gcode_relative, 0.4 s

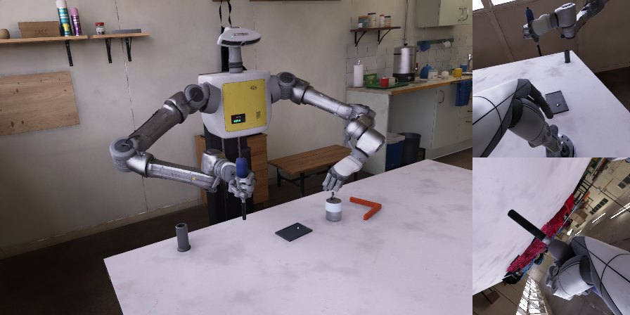R 684 -336 1010, 85 -53 -7, 52 85 -11, 0, tips 22 64 115, 22 42 72, 6 41 72, -10 35 69. L 580 90 889, -38 -13 -92, -24 97 -4, 5, tips 17 -35 122, 19 -65 123, 7 -47 79, -11 -44 71. Base. Camera 1560 -777 1427, -86 42 -29, 46 88 -7

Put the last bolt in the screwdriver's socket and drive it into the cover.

T1 G91 G1 X-0.1 Y-0.4 Z-0.1
T2 G91 G1 X-7.6 Y-43.6 Z0.2 A3.7 B-8.7 C-30.0 S4.8
T2 M100 (thumb) 0.4 2.9 1.7
T2 M100 (index) 0.0 -3.3 2.2
T2 M100 (middle) 0.0 0.0 2.7
T2 M100 (ring) 0.0 0.0 2.7
